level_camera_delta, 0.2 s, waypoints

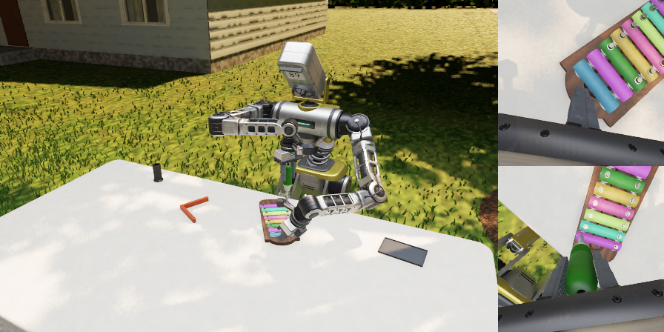R 147 678 1322, 0 100 0, -84 0 -54, 36. L 108 805 1087, -37 85 38, 72 1 69, 0. Base. Camera 835, -1 43 90, 100 2 0

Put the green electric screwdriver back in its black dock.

R500498500500500499490 L500504500500500499500 B500500500
